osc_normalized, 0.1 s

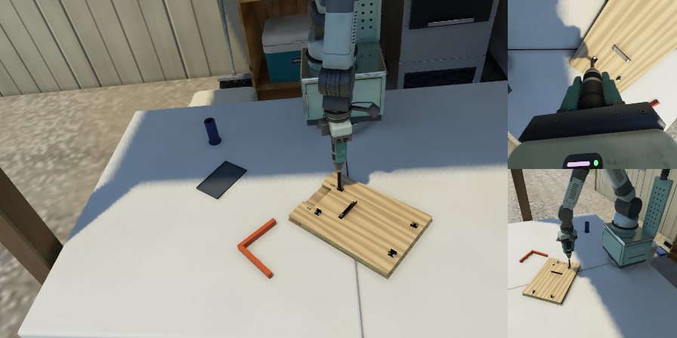R 364 -27 920, 0 0 -100, 98 18 0, 36. Camera 1205 -51 1654, -72 -19 -67, -10 98 -16

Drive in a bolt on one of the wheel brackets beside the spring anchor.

[0.000, 0.000, 0.000, 0.000, 0.000, 0.000, 1.00]
